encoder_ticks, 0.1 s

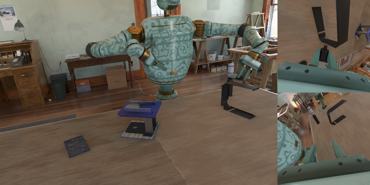R joints 65 72 -61 124 138 -65 -23, 384 -167 284, 0 80 -60, 98 -14 -17, 52. L joints 83 65 -90 95 135 -74 28, 479 281 172, 1 -55 -84, -22 -82 53, 24. Torso joints 332. Base. Camera 1406 -572 537, -91 22 -34, 27 96 -9
2783,2872,1348,3458,3616,1314,1790,52,2993,2785,1019,3124,3580,1212,2362,24,332,0,0,2048

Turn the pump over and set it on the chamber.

2703,2835,1382,3438,3671,1407,1626,52,2954,2793,1079,3179,3644,1247,2215,0,332,0,0,2048
